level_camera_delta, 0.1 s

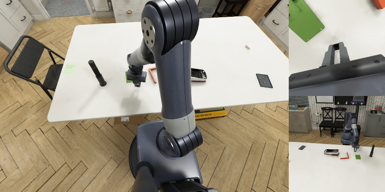R -44 638 421, 0 100 0, 99 0 -17, 15. Base. Camera 676, 0 88 47, 100 0 0

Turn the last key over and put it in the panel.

R541487493501499500498
